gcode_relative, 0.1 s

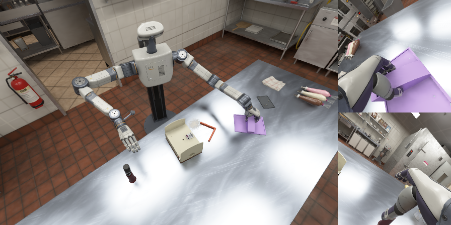R 658 -299 228, 55 15 -82, 79 22 57, 96, tips 15 -12 123, 21 106 124, 4 106 125, -13 107 121, -28 104 102. L 649 570 45, 0 0 -100, -51 -86 0, 42, tips 15 -16 125, 21 -73 126, 4 -74 125, -13 -73 122, -28 -72 109. Base. Camera 1206 -218 1075, -64 17 -75, 33 94 -7

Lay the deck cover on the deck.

T2 G91 G1 X0.0 Y0.0 Z0.0 A0.0 B0.0 C0.0 S23.6
T2 M100 (thumb) 1.5 -15.5 -6.9
T2 M100 (index) -0.5 8.1 -2.8
T2 M100 (middle) 0.0 4.1 -1.4
T2 M100 (ring) 0.0 1.8 -0.1
T2 M100 (little) 0.9 0.6 0.0
